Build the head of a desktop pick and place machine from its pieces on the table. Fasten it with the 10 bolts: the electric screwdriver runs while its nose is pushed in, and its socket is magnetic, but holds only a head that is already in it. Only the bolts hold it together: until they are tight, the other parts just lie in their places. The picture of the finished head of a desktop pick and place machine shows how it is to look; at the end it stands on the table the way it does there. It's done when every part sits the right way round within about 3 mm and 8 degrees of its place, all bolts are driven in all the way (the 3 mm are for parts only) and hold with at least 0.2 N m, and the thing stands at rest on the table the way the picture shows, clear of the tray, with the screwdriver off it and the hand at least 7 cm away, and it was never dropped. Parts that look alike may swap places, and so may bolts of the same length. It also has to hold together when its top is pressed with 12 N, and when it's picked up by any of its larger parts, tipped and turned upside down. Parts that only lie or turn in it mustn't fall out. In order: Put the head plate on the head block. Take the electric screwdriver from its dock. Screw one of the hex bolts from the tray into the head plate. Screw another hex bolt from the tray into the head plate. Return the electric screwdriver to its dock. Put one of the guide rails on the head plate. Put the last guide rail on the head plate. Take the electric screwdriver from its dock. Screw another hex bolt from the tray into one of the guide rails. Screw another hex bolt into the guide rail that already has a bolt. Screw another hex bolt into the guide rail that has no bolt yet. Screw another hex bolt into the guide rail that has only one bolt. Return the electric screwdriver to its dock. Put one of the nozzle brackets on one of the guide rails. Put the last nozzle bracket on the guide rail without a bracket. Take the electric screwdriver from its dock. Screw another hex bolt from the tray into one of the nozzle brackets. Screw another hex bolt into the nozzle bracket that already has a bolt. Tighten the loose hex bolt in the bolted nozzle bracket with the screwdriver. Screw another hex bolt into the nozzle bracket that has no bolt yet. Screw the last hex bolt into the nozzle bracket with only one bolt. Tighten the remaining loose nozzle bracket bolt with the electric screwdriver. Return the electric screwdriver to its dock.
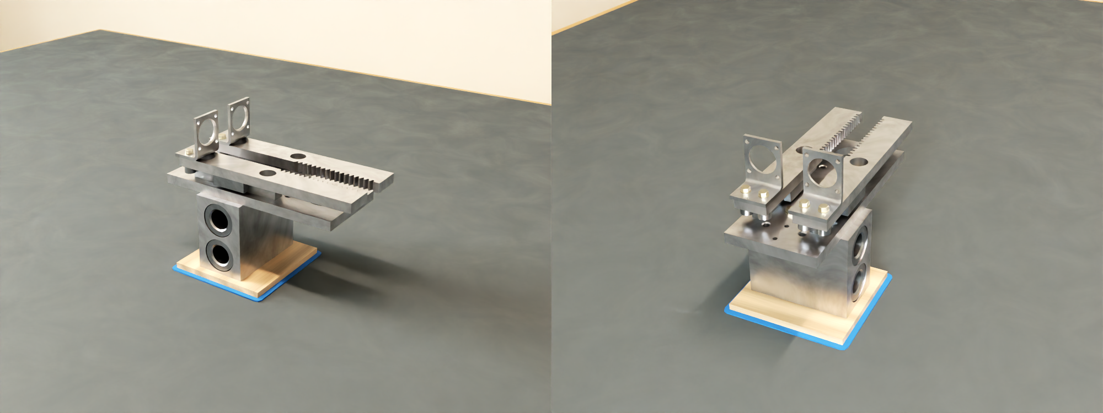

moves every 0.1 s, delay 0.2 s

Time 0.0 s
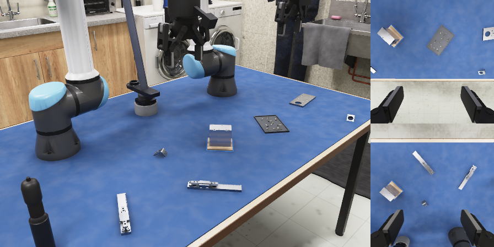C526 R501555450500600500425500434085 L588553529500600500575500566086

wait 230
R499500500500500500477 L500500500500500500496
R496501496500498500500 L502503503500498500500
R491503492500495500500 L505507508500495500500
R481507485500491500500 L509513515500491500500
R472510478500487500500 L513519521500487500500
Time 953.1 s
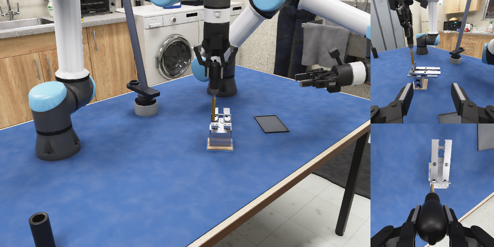C526 R524578499500600504600501494035 L600591521401514506506500600060

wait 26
R501500500500500501500
R501501500
R500503500
R500504500
R500505500
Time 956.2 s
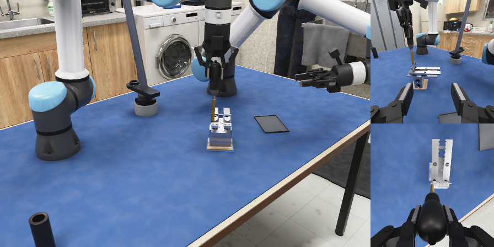C526 R524579499499600504600502494035 L600591521401514506506500600060

R500504500
R500503500
R500502500
R500501500
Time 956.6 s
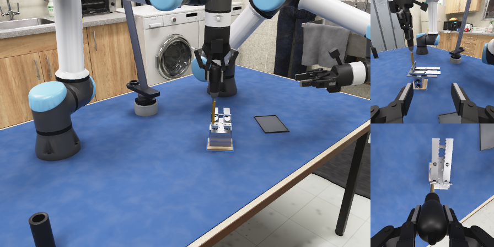C526 R524581499499600504600502494035 L600591521401514506506500600060

hold
R500500500
hold
hold
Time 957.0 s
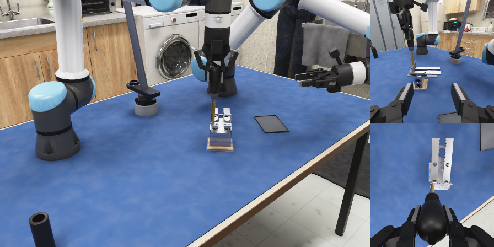C526 R524581499499600504600502494035 L600591521401514506506500600060

hold
hold
hold
hold
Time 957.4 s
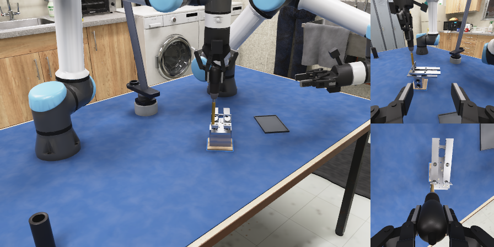C526 R524581499499600504600501494035 L600591521401514506506500600060

R500501500
R500503500
R500505500
R500505500
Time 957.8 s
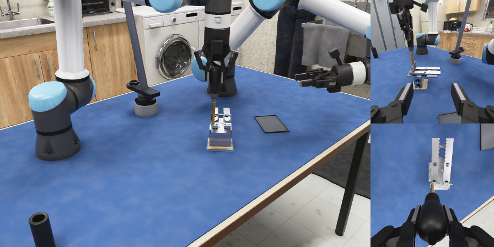C526 R524581499499600504600502494035 L600591521401514506506500600060

hold
hold
hold
hold
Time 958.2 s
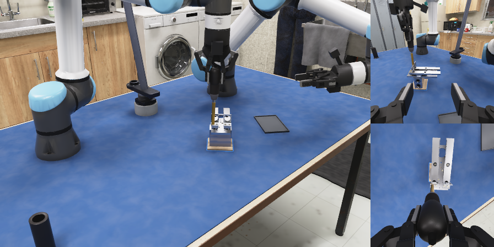C526 R524582499499600504600502494035 L600591521401514506506500600060

hold
R500504501
R500505501
hold
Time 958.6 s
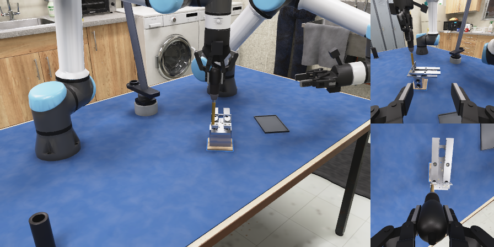C526 R524582499499600504600502494035 L600591521401514506506500600060

hold
hold
R499505500
hold
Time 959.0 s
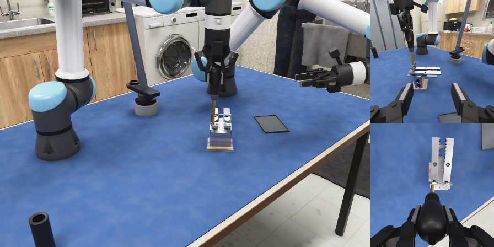C526 R524582499498600503600502494035 L600591521401514506506500600060

hold
hold
hold
hold
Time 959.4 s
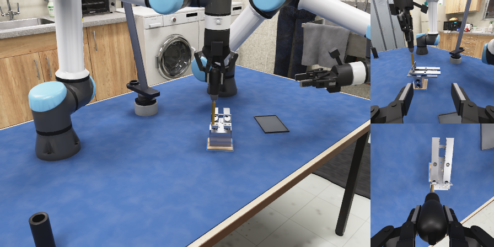C526 R524582499499600504600501494035 L600591521401514506506500600060

hold
R500505500
hold
hold
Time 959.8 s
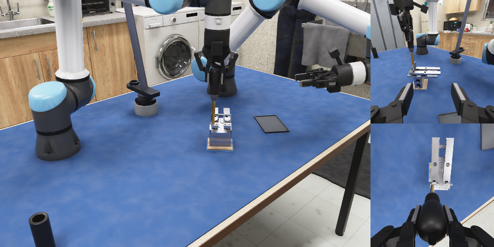C526 R524582499499600504600502494035 L600591521401514506506500600060

hold
R500503501
R500501501
R499498500
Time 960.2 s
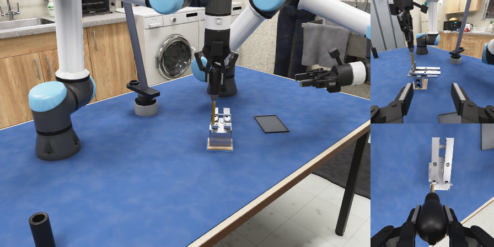C526 R524582499498600504600502494035 L600591521401514506506500600060

R499494500
R501492500
R504489500
R508492499
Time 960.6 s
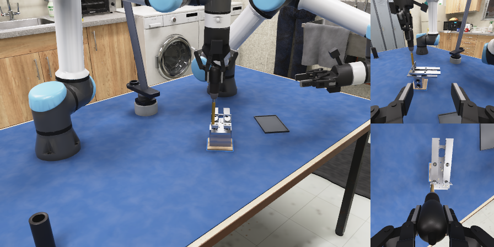C526 R524580499499600504600501494035 L600591521401514506506500600060

R512497499
R515499498
R516499498500500499500
R514499499
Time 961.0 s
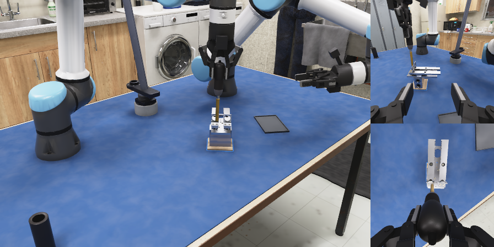C526 R529578498498600504600502494035 L600591521401514506506500600060

R511499499
R507500499
hold
hold
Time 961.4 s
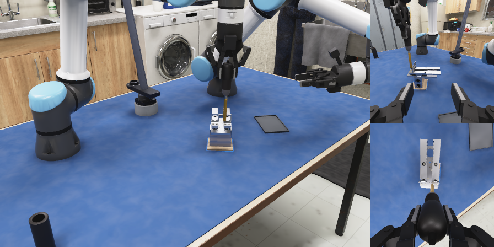C526 R534578498499600504600501494035 L600591521401514506506500600060

hold
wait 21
R500499499501500500500
R500499498
R500501499
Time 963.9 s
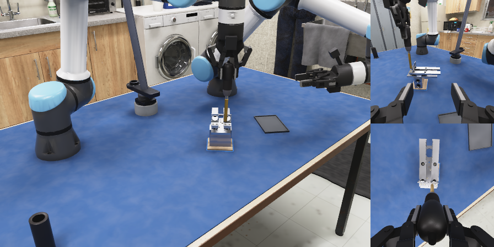C526 R534578498499600504600501494035 L600591521401514506506500600060

R500502500
R500504500
R500504500
R500504500
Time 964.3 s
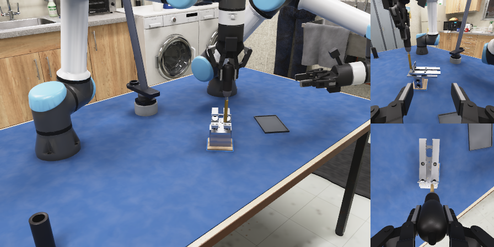C526 R534579497499600504600501494035 L600591521401514506506500600060

R500503500
hold
R500501500
hold
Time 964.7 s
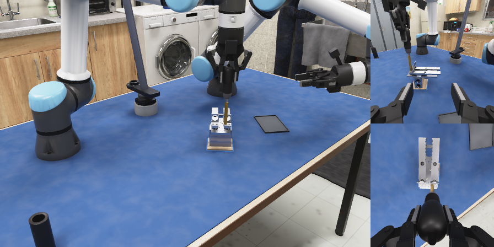C526 R534581497499600504600501494035 L600591521401514506506500600060

hold
hold
hold
hold
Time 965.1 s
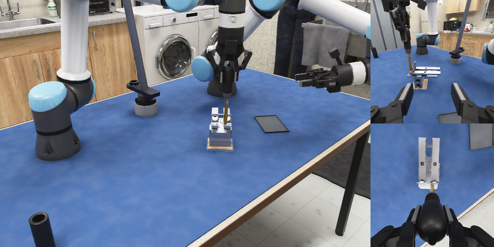C526 R534581497499600505600501494035 L600591521401514506506500600060

hold
hold
R499502500
R499503501
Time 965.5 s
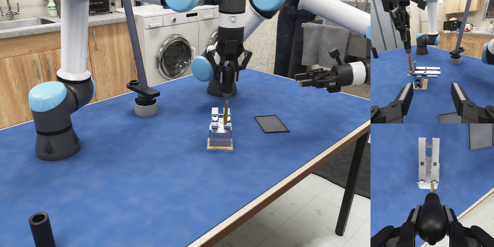C526 R534581497499600505600501494035 L600591521401514506506500600060

R500504501
hold
R500503500
hold
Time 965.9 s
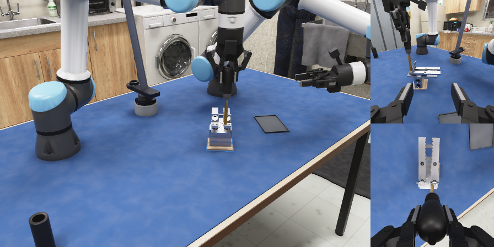C526 R534581497499600504600501494035 L600591521401514506506500600060

hold
hold
hold
R500503500
